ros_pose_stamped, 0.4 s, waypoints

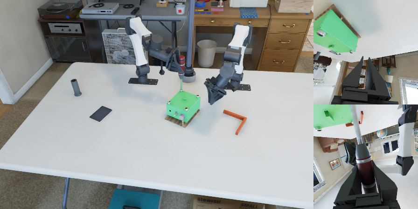R 288 -10 248, 21 94 -26, -97 23 4, 33. L 435 147 163, 33 -56 -76, 87 50 1, 14. Camera 1448 96 979, -75 -17 -64, -18 98 -5
right_pose: {position: {x: 0.2877, y: -0.0101, z: 0.2477}, orientation: {x: -0.481, y: 0.632, z: 0.390, w: 0.466}}
right_gripper: {position: 0.0334}
left_pose: {position: {x: 0.4349, y: 0.1472, z: 0.1632}, orientation: {x: 0.471, y: 0.811, z: -0.172, w: 0.301}}
left_gripper: {position: 0.0141}

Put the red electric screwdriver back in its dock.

right_pose: {position: {x: 0.2876, y: -0.0101, z: 0.2477}, orientation: {x: -0.481, y: 0.632, z: 0.390, w: 0.466}}
right_gripper: {position: 0.0232}
left_pose: {position: {x: 0.4349, y: 0.1472, z: 0.1630}, orientation: {x: 0.471, y: 0.811, z: -0.172, w: 0.301}}
